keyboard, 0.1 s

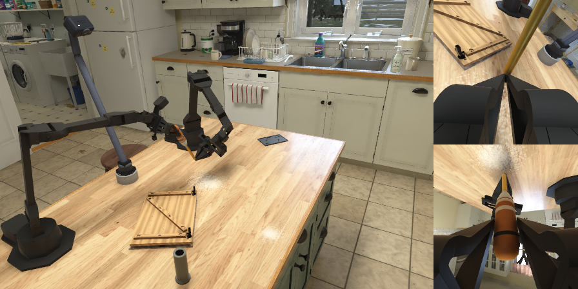R -192 515 1184, 67 58 47, -62 7 78, 31. L -120 665 1229, -72 57 -39, -62 -29 73, 2. Camera 784, -2 44 90, 100 5 0

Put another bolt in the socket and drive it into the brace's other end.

R> x4 L> x2
